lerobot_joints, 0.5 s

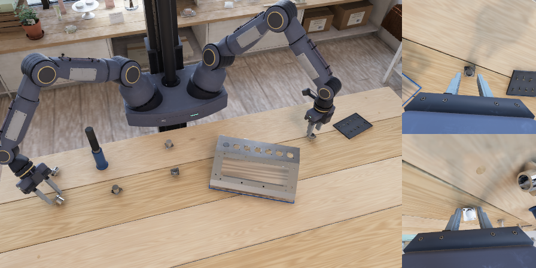R joints 53 44 -8 74 39 63 -128, 431 -540 21, 45 47 -76, -72 69 0, 38. L joints 25 32 -17 86 -8 51 -19, 419 508 66, -1 0 -100, -27 96 0, 38. Torso joints 455. Base. Camera 1206 -183 1092, -64 17 -75, 26 96 -1
{"right_j1.pos": 53.4, "right_j2.pos": 43.7, "right_j3.pos": -8.1, "right_j4.pos": 74.0, "right_j5.pos": 38.6, "right_j6.pos": 63.0, "right_j7.pos": -128.4, "right_grip.pos": 34, "left_j1.pos": 25.3, "left_j2.pos": 32.2, "left_j3.pos": -17.5, "left_j4.pos": 86.0, "left_j5.pos": -8.1, "left_j6.pos": 50.9, "left_j7.pos": -18.9, "left_grip.pos": 35, "t1.pos": 455.0, "forward.pos": 0.0, "left.pos": 0.0, "turn_left.pos": 0.0}

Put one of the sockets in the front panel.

{"right_j1.pos": 53.0, "right_j2.pos": 43.8, "right_j3.pos": -8.1, "right_j4.pos": 74.4, "right_j5.pos": 38.5, "right_j6.pos": 62.1, "right_j7.pos": -128.4, "right_grip.pos": 0, "left_j1.pos": 25.3, "left_j2.pos": 32.2, "left_j3.pos": -17.5, "left_j4.pos": 86.0, "left_j5.pos": -8.0, "left_j6.pos": 50.9, "left_j7.pos": -18.9, "left_grip.pos": 35, "t1.pos": 455.0, "forward.pos": 0.0, "left.pos": -0.1, "turn_left.pos": 0.0}
